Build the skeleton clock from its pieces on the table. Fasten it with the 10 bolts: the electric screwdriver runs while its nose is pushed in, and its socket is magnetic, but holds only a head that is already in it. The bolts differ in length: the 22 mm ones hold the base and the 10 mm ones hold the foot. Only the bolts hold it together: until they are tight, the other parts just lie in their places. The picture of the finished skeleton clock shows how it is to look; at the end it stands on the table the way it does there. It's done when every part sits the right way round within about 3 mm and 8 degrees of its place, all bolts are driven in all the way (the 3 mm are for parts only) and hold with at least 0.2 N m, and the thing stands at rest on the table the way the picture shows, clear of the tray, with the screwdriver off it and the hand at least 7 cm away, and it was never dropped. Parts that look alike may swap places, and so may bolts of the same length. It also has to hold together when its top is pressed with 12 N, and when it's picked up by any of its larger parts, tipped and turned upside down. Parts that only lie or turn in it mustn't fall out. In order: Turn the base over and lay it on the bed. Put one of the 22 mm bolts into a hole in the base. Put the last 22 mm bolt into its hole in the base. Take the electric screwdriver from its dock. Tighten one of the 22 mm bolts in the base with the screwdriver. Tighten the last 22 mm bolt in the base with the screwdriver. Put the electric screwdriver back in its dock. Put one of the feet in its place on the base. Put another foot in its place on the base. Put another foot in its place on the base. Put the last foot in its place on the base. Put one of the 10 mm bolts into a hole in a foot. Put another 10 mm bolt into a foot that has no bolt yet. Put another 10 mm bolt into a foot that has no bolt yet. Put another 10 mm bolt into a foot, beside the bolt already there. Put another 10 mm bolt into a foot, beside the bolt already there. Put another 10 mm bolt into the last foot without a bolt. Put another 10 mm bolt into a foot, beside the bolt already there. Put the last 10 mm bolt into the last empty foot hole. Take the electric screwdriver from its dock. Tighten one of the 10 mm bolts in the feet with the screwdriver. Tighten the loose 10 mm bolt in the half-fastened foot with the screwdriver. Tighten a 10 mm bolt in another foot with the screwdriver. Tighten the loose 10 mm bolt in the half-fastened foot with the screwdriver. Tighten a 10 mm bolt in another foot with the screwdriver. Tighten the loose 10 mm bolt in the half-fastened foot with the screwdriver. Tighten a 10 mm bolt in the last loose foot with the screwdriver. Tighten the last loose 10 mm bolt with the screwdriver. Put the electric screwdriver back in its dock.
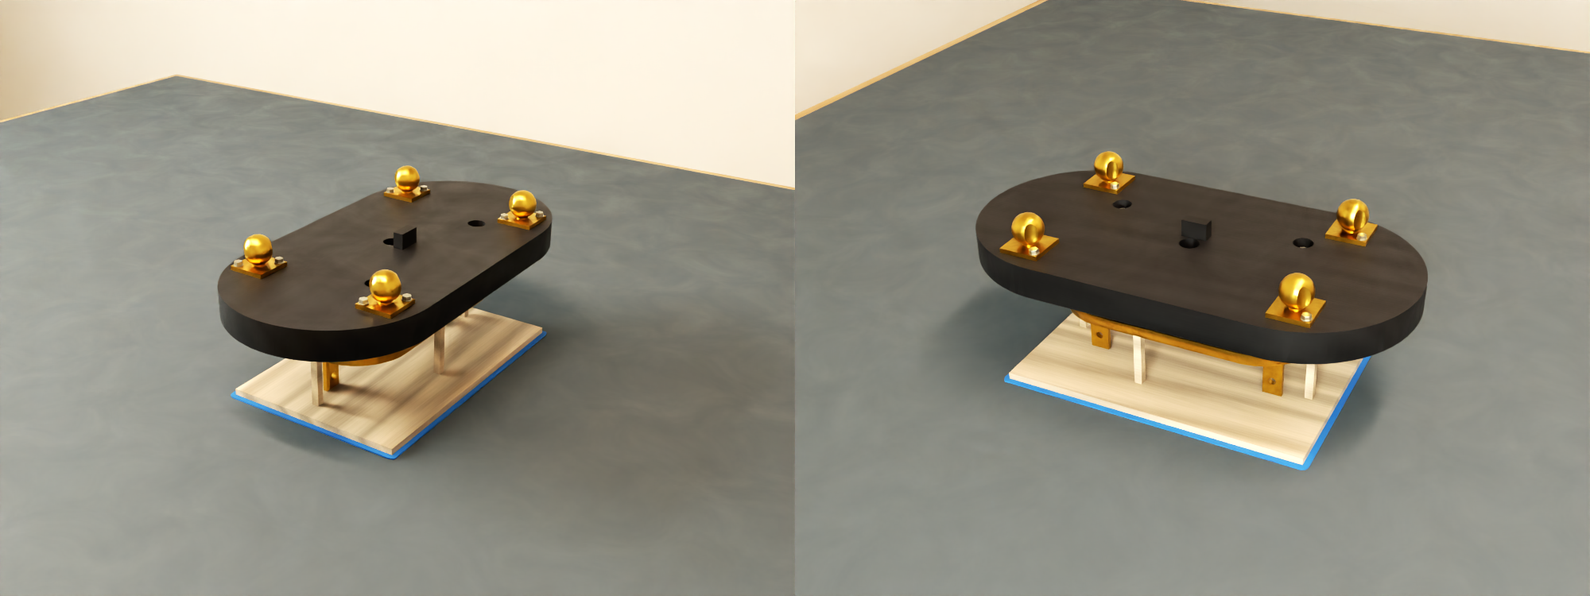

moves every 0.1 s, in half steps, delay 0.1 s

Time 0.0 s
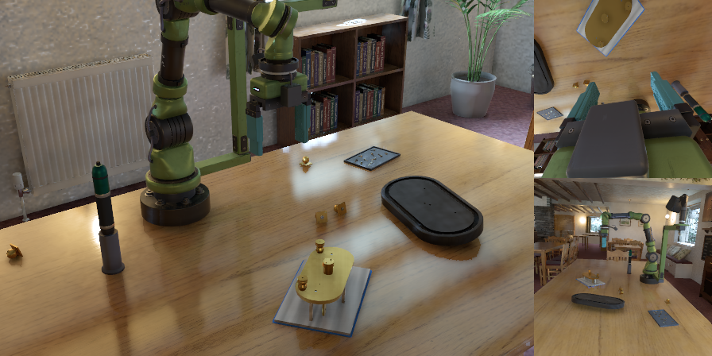C524 R504608523500600499419499441094e454550582

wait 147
R503502504
R508504511
R519508523500502500500
R529514535500504500500
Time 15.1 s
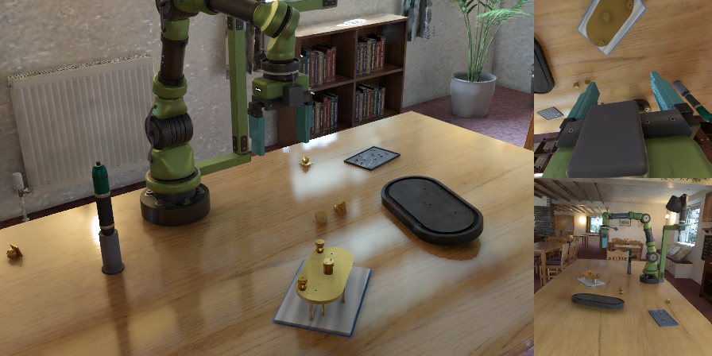C524 R505609524500600499419499442094e454550583

R540518551500504500500
R547520566500506500500
R553524575500508500500
R558530578500506500500
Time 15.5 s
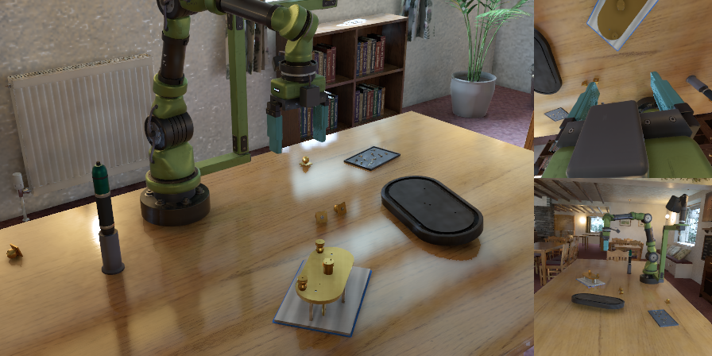C524 R515613537500600499416499445094e455550586

R559532576500506500500
R559532576500506500500
R559536576500506498500
R557540575502508498500
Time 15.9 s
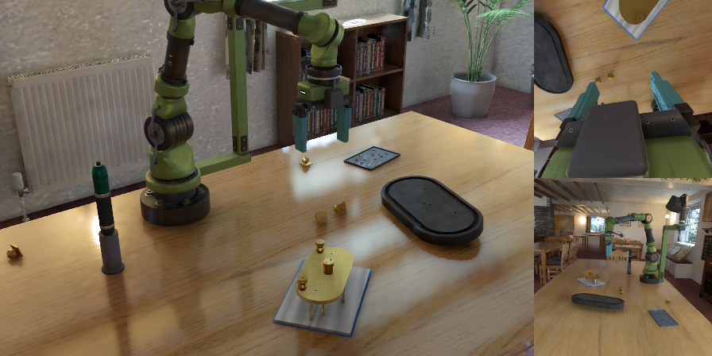C524 R528620554500600498414499449094e458550587

R557542575502508500500
R559542574500506500500
R559542572500506500500
R557542575500506498500
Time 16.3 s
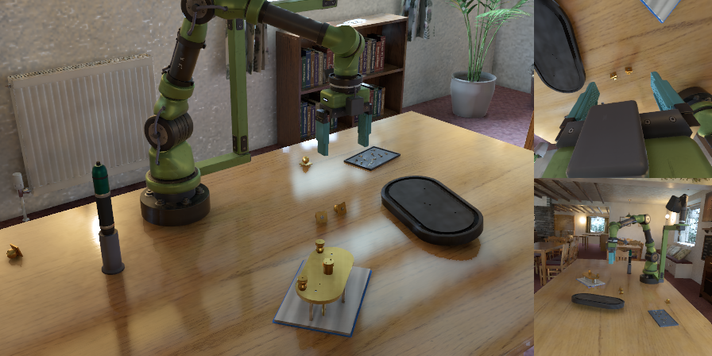C524 R541630570500600499411499454094e466553587

R555542575500506498500
R553542573502506500500
R552542571502506500500
R554542571500506498500
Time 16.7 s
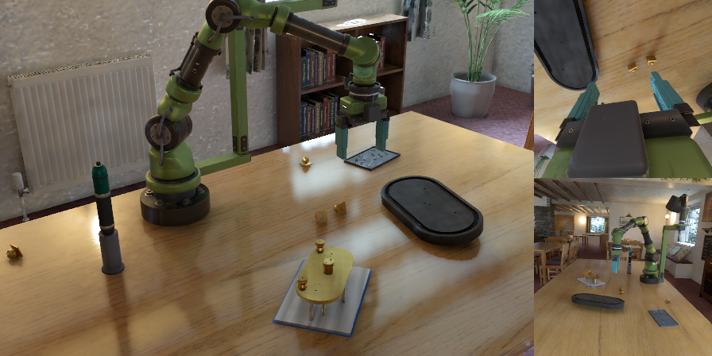C524 R553639587500600499409500458094e477557588

R556544571500506498500
R556544571500506500500
R554546571500506500500
R552550571502506498500
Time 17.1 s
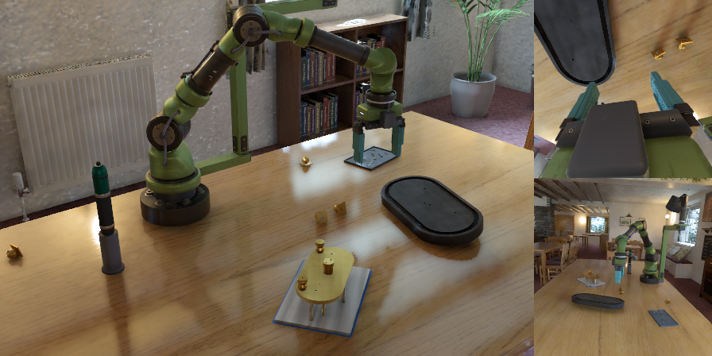C524 R565649603500600499407499463094e491566593

R552550567502506498500
R551548564500506498500
R545546556500506498500e547560522
R538540548
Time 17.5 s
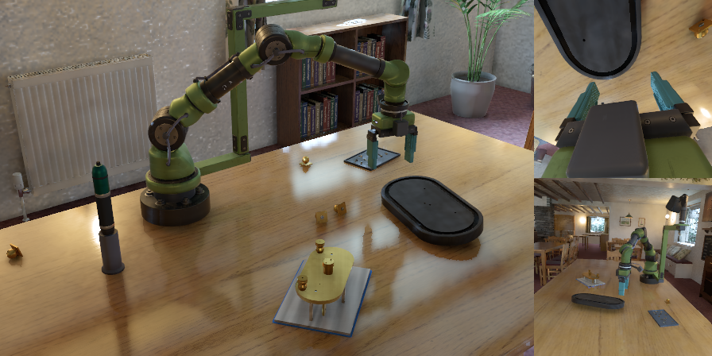C524 R575658616500600499406500467094e503578600

R527528534500502500500e528544507
R518518521500502500500
R512510508
hold
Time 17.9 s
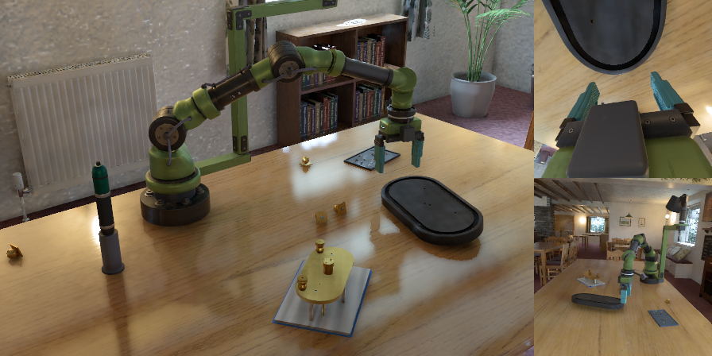C524 R582665624500600499405500469094e509588603

hold
hold
R500500500
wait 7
R500506500
R500514498
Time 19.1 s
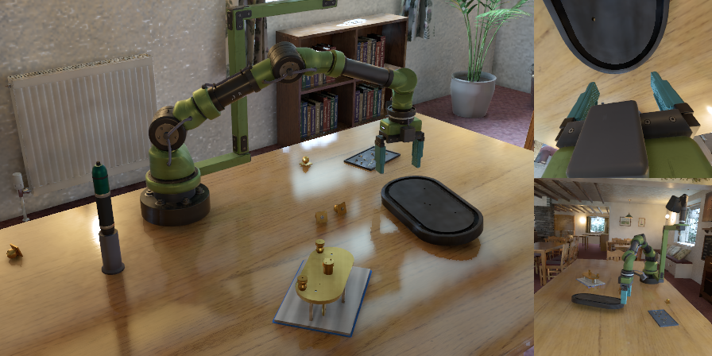C524 R582666625501600499405501469094e510589603

R497528496
R497538496
R499540496
R498538492
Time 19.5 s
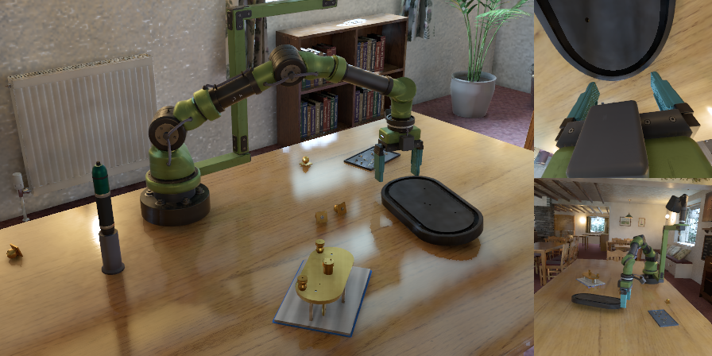C524 R582672624501600499405500469094e510591602

R496528491500496500500
R492516489500492500500
R481508485500484500500
R472504481500476500500
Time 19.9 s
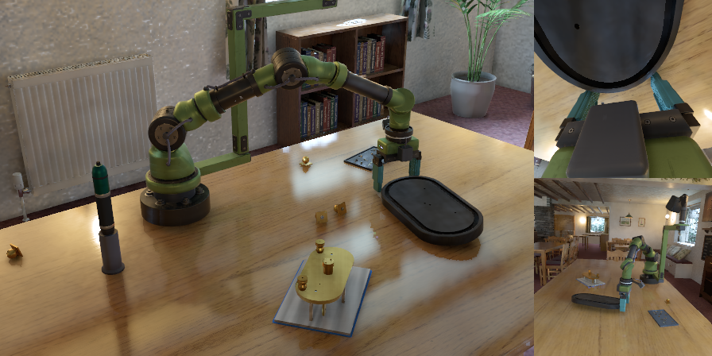C524 R580678622501600499406500465094e511592601

R467502476500470500500
R464500470500466500500e481468463
R463500466500464500500
R463502464498464500500
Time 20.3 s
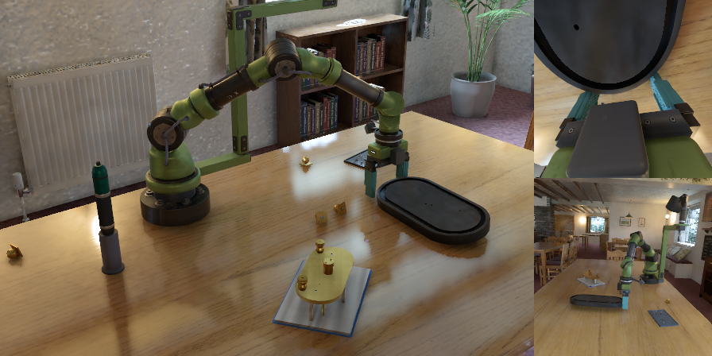C524 R573678617501600500418501443094e508585595

R465502464498466500500
R468500461500466500500
R472500459500464500500
R474500458498464500500
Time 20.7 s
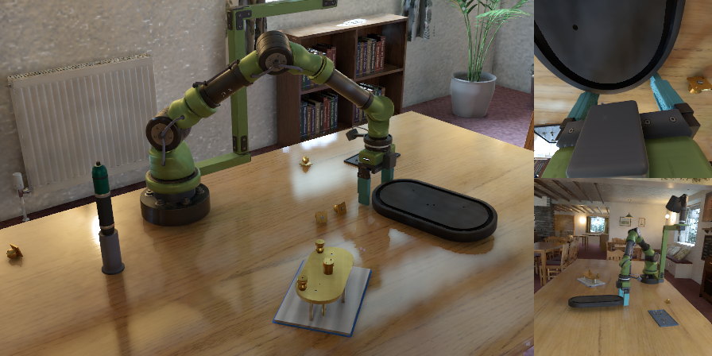C524 R565678610501600501437501423094e503580588

R477500456498466500500
R481500455498466500500
R485500452498464500500
R486500450500464500500
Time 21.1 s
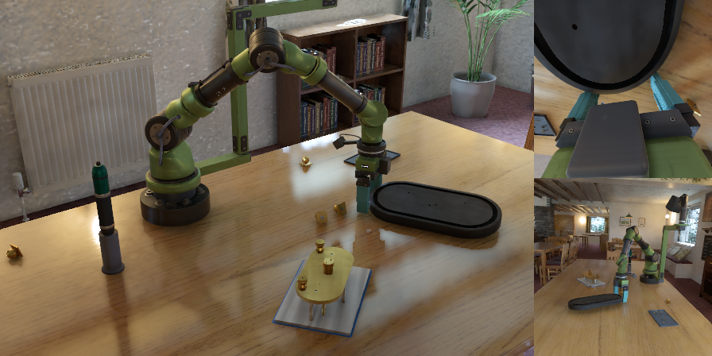C524 R560678600501600500460500408094e499577582

R490500449500466500500
R494500450498466500500
R496500450498466500500
R499500451500466500500
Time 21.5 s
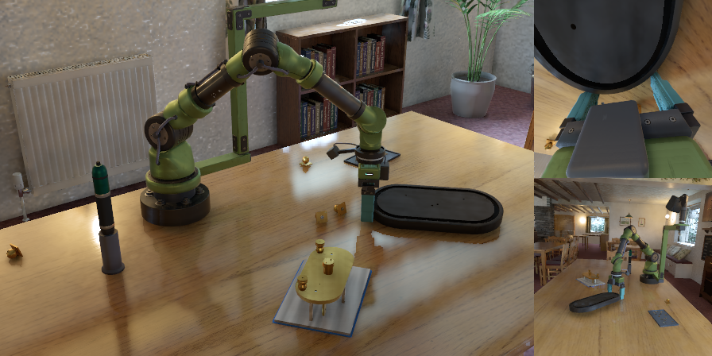C524 R558678590500600500487500401094e496576575

R503500453500464500500
R505500450498464498500
R509500451498466498500
R512500455500466500500
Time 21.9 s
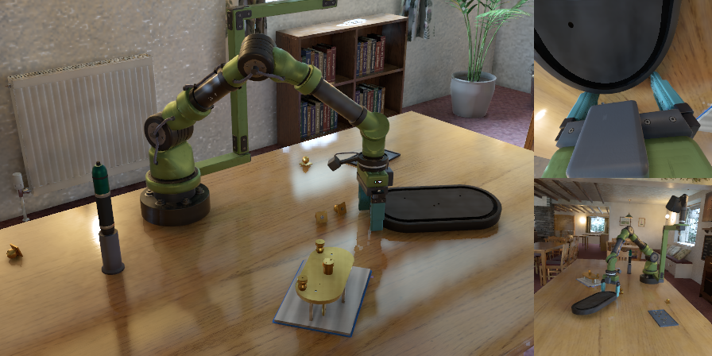C524 R558678579501600499515499401094e494577569

R516500456500464500500e500522469
R520500455500464500500
R522500457500468500500
R521498461500472498500
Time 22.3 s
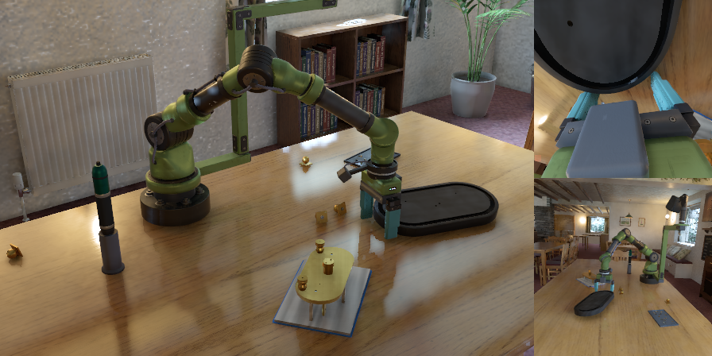C524 R562678569500600500541500409094e494582563

R517498474500478498500
R511500486500486500500
R507500493500494500500
R504500497500498498500
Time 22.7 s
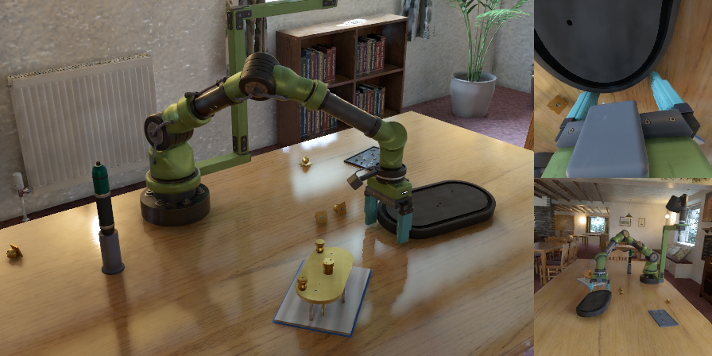C524 R565678564500600500554500416094e495585560

hold
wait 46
R500500500
R500498500
R500494498
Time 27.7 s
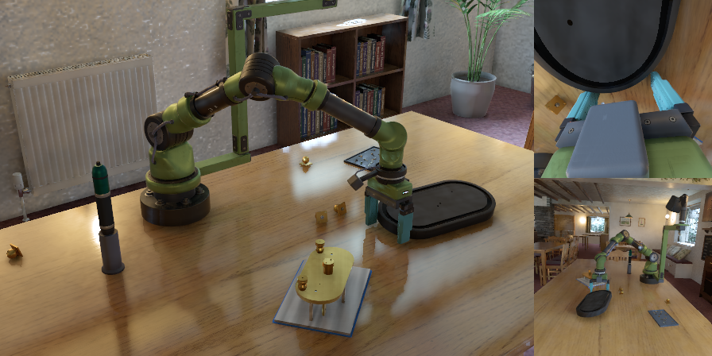C524 R565678564501600500555499416094e495585560

R498488498
R497484496
R495478497
R495474497
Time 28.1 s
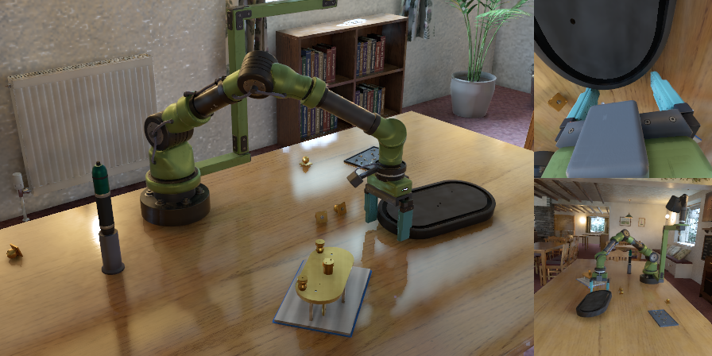C524 R565676563501600500555499416094e494584560

R495472497
R496468499498500500500
R499460504496500499500
R504452509491500496460
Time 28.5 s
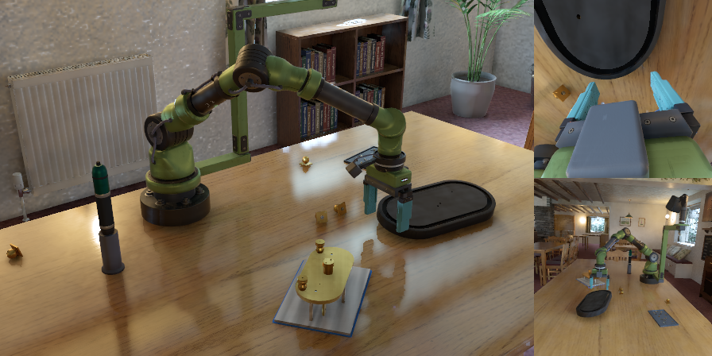C524 R564669563501600499554499416094e492580561

R509440515484502491500
R514432522477502486500
R521428537470502481500
R527428548465504478500
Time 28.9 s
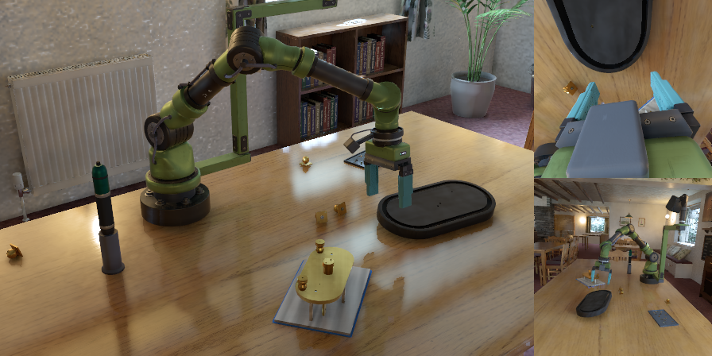C524 R566656566508599487553485417091e488572568

R531436553459504475500
R533450557454504474500
R536470562452504473500e521500575
R537488564450504471500
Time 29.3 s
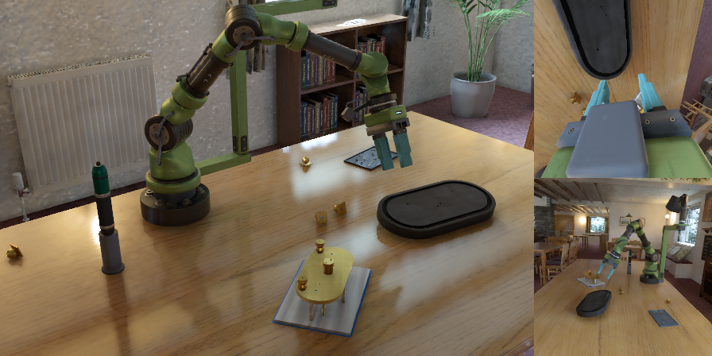C524 R572642578525588458545452425054e487564585

R537510564450504471500
R536528562450504473500e561558574
R536544558452504475500e571582560
R533560553457502476500e570598556
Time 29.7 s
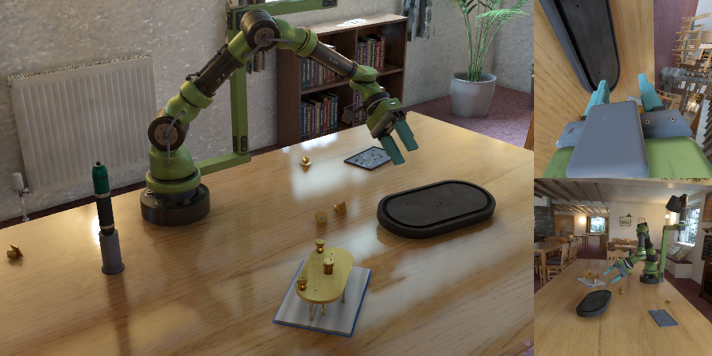C524 R580644592539559429529420448054e497572602

R527570546463502479500e561608551
R522574539468502482500e554614536
R516566530475500486500e541606521
R512552520480500492500e528588509
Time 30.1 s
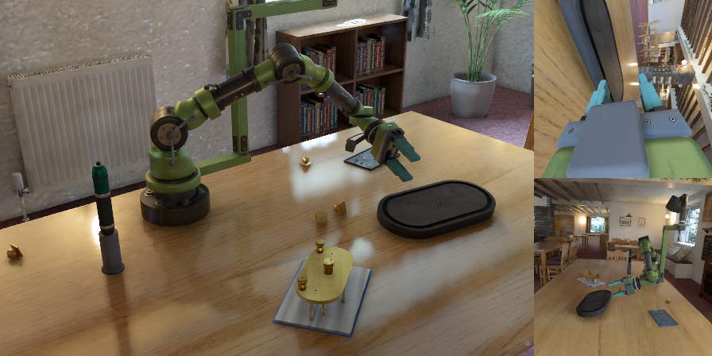C524 R586658603544530415514405473054e511595613

R509534513487500494500e517564503
R505522507493500495500
R503510504
Re501508496
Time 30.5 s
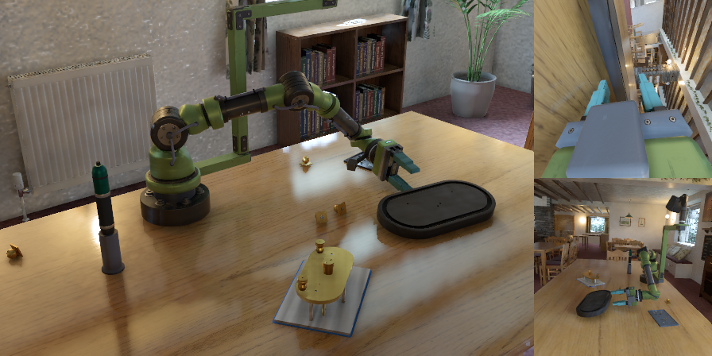C524 R588667606545519412508402483054e515610615

hold
hold
hold
hold
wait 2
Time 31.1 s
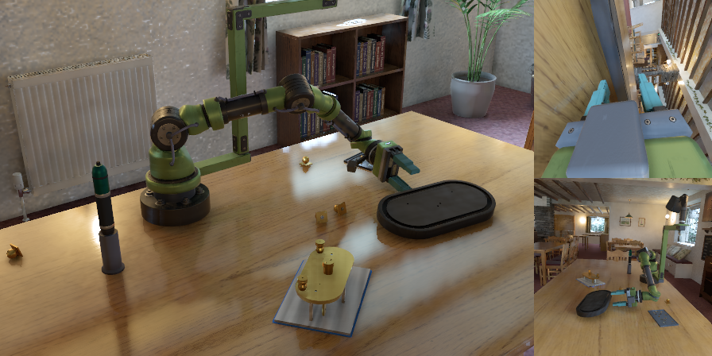C524 R588667606545518413508402484054e516611614

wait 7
R501502496
R503504493
R506508489
R507508484
R508508478
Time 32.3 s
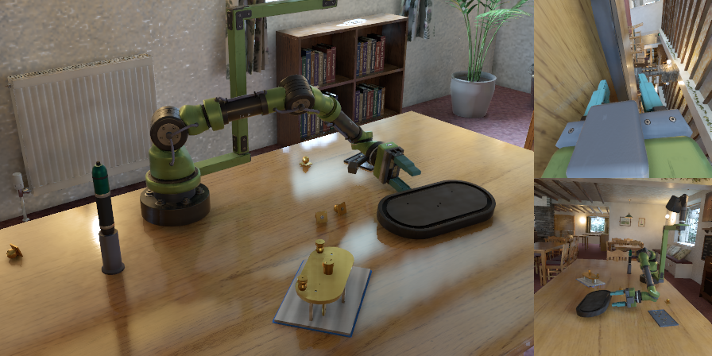C524 R589668605545518413508402483054e516612613

R511504473
R512502469
R514502469
R513502473
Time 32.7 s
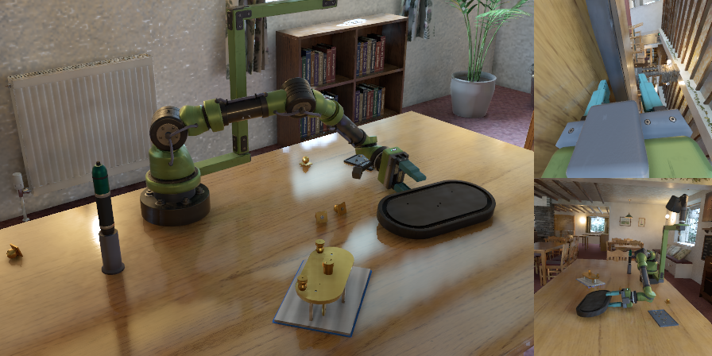C524 R591669599545518413508402484054e517612610

R512500477500500500460
R509500482500500500460
R504500489500500500460
R501502496
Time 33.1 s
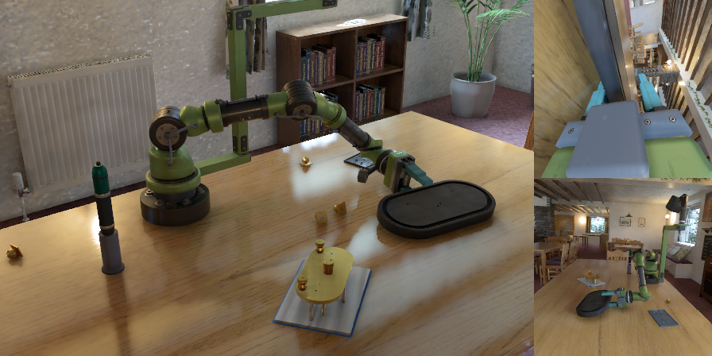C524 R594669594545518412508402484054e517613607

R502502498502500502500
R502500500502500502460
hold
R500502500
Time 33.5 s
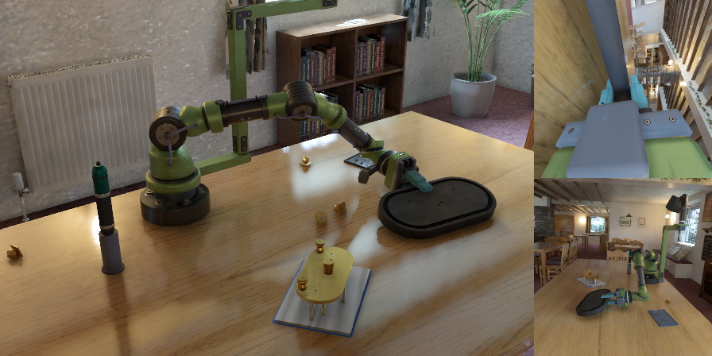C524 R594670593545520413509402483027e517613606

R500502500502500502500
hold
hold
hold
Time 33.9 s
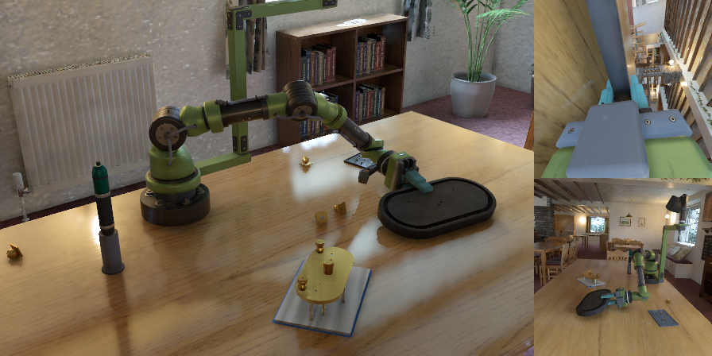C524 R594670593545520413509402482027e517613606

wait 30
R500496500
R500492500
R500484500
R500474500
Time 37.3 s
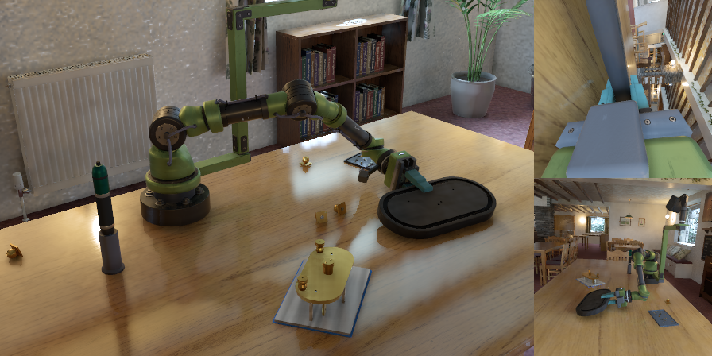C524 R594670593544522413510402481027e517612606

R502464498498502498500
R497458496e495478495
R488450492497506496500
R479448486500514498500
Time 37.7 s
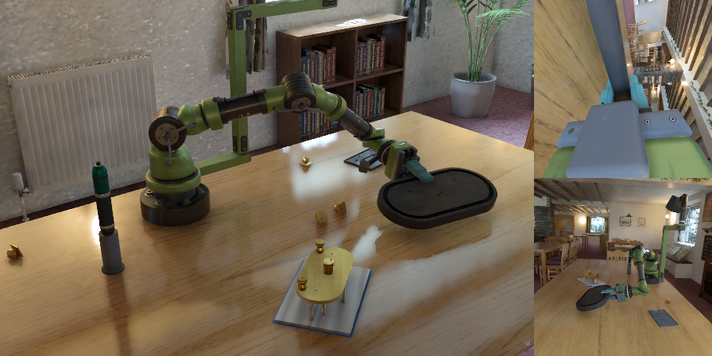C524 R593662593543522413510402480027e516608605

R466446480502520500500
R455442476504524499500
R447440469506530501500
R442438464508534500500
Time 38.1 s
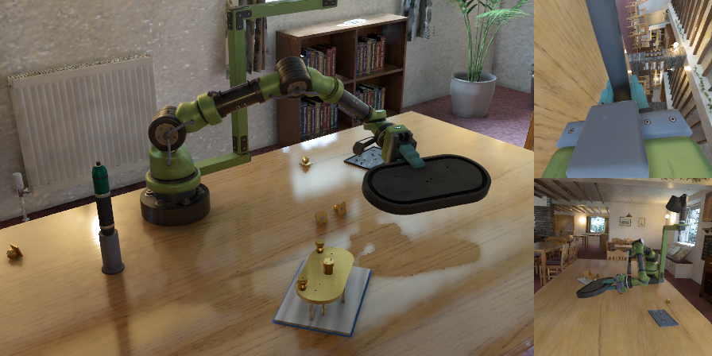C524 R585650588528526408506403475027e514598603

R438438465508536500500e478452482
R437438467508536500500
R433440468510536500500
R430442467512538500500
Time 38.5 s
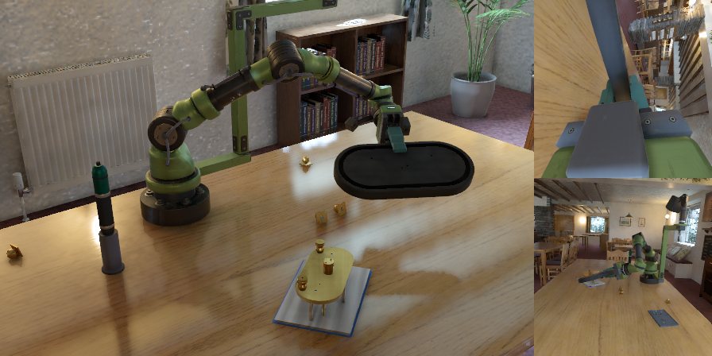C524 R571637580502534406499406466027e509587600

R431444468514538497500
R433446468515540495500
R433448468517540495500
R433450470519540494500
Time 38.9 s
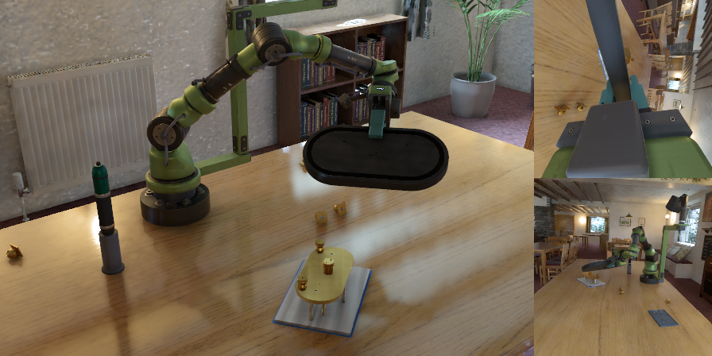C524 R556626573476547415485412456027e501577595

R436454474519542490500
R441456477518542488500e462464491
R443458476518542486500
R447458478517542484500
